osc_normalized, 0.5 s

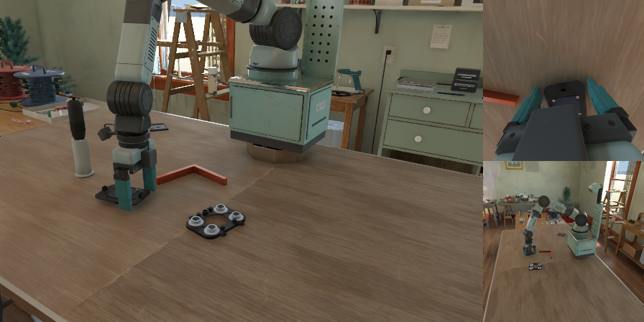R 491 -114 22, 0 0 -100, 97 23 0, 90. Camera 1023 478 414, -80 -48 -37, -52 85 3

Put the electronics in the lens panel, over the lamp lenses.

[0.004, 0.000, -0.001, 0.000, 0.000, 0.000, -0.51]
